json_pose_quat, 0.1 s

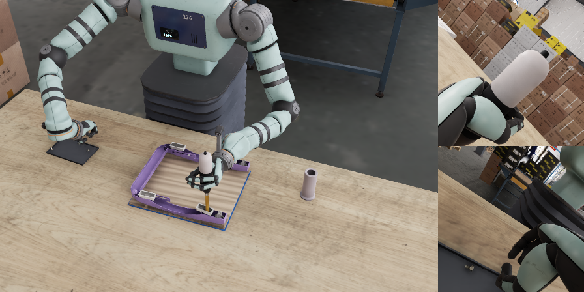R 392 -221 30, -22 -13 -97, -95 25 19, 3, tips 15 28 90, 15 50 91, 5 37 62. L 593 255 185, 71 -71 1, -71 -71 3, 0, tips 13 -32 102, 17 -37 103, 3 -36 101. Base. Camera 1477 688 1132, -71 -28 -64, -37 93 1
{"right": {"position": [0.392, -0.221, 0.030], "rotation": [0.128, 0.613, -0.779, -0.019], "gripper": 0.003, "thumb": [0.015, 0.028, 0.090], "index": [0.015, 0.050, 0.091], "middle": [0.005, 0.037, 0.062]}, "left": {"position": [0.593, 0.255, 0.185], "rotation": [0.283, 0.654, -0.257, 0.653], "gripper": 0.000, "thumb": [0.013, -0.032, 0.102], "index": [0.017, -0.037, 0.103], "middle": [0.003, -0.036, 0.101]}, "base": [0.000, 0.000, 0.000]}

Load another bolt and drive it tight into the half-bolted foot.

{"right": {"position": [0.388, -0.236, 0.022], "rotation": [0.128, 0.647, -0.752, -0.016], "middle": [0.005, 0.036, 0.062]}, "left": {"rotation": [0.284, 0.653, -0.256, 0.654], "thumb": [0.019, -0.049, 0.095], "index": [0.015, -0.015, 0.088], "middle": [0.004, -0.035, 0.101]}}
